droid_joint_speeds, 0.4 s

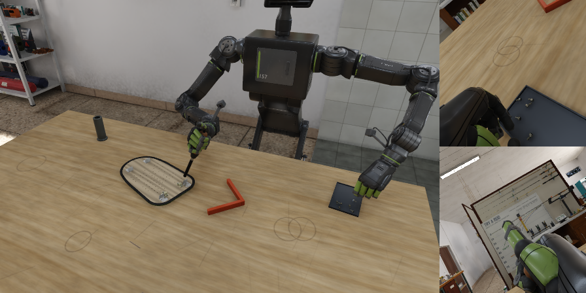R joints 32 31 -48 104 133 35 -30, 601 -76 215, 69 72 -11, 68 -59 43, 0, tips 66 95 80, 21 32 67, 6 29 60, -11 27 59, -29 44 74. L joints 75 83 -96 96 -70 39 151, 431 402 43, -10 -8 -99, -85 52 4, 3, tips 17 -34 106, 18 -60 108, 6 -43 75, -10 -40 66, -21 -39 60. Torso joints 366. Base. Camera 1330 255 728, -78 -32 -54, -38 93 0

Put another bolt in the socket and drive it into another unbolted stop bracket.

[0.00, 0.00, 0.00, 0.00, 0.00, 0.00, 0.00, 1.00, 0.000, 0.000, 0.000, 0.000, 0.000, 0.000, 0.000, 0.000, 0.000, 0.000, 0.000, 0.000, 0.000, 0.000, 0.000, -0.14, -0.01, -0.06, -0.03, 0.02, -0.29, 0.09, 0.97, 0.000, 0.000, 0.000, 0.000, 0.000, 0.000, 0.000, 0.000, 0.000, 0.000, 0.000, 0.000, 0.000, 0.000, 0.000, 0.000, 0.000, 0.000, 0.000]
